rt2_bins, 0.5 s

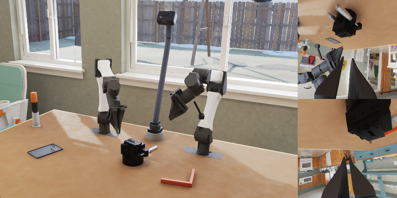R 341 -43 157, 55 56 -62, -72 69 -1, 8. L 248 187 235, 36 -71 -61, 90 45 0, 17. Camera 1555 667 728, -87 -40 -28, -42 91 2

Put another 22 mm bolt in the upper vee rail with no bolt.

0 99 191 133 184 137 146 241 128 128 128 128 128 128 198
